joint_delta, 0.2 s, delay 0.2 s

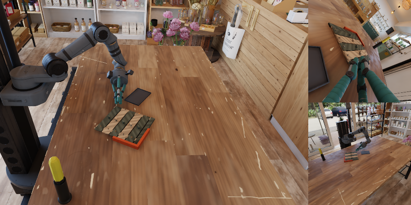R joints -5 -26 55 105 -89 102 -141, 540 -84 51, 3 -96 -27, 4 -27 96, 9. Torso joints 585. Base. Camera 624 -1090 802, 9 80 -60, 100 -6 6

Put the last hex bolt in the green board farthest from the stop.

R500501523491504491514499 B500500500
